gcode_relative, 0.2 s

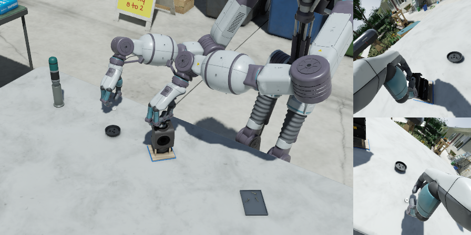R 668 -407 38, 0 0 -100, 94 35 0, 9, tips 25 37 133, 26 80 135, 8 55 93. L 672 -65 137, 0 0 -100, -99 -10 0, 8, tips 24 -38 133, 26 -78 135, 8 -54 93. Base. Camera 1482 913 1112, -54 -59 -60, -76 64 5

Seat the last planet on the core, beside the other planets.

T1 G91 G1 X-0.2 Y0.6 Z-5.3 A0.0 B0.0 C0.0 S9.7
